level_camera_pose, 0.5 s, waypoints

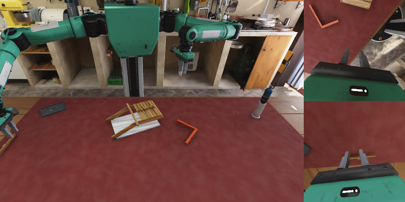R -693 613 549, 1 100 1, 10 1 -100, 32. L 183 421 868, -1 100 0, -42 0 91, 32. Base. Camera 700, 0 60 80, 100 -1 0
R327653387501600501510501400032 L546605467499600500458500591032 B500500500

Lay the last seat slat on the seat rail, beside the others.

R309661383500600500507500400032 L546605467499600499457500590032
